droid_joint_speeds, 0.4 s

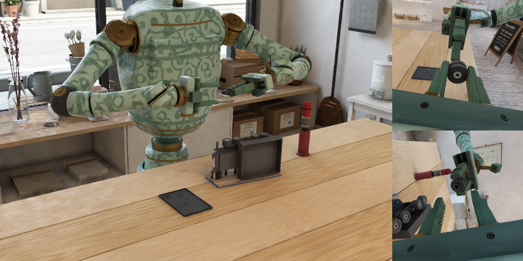R joints 43 53 -46 119 144 -47 31, 410 -66 274, 2 100 -9, -4 9 100, 44. L joints 59 49 -62 120 132 -39 -54, 408 12 272, -1 -98 -19, -99 4 -13, 29. Torso joints 297. Base. Camera 1655 -979 680, -78 53 -32, 56 83 1

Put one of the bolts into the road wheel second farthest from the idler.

[0.73, 0.31, -0.59, -0.28, -0.26, -0.49, 1.40, 0.88, 1.08, -0.28, -0.79, -0.18, -0.70, -0.79, 1.51, 1.00, 0.000, 0.000, 0.000, 0.000]
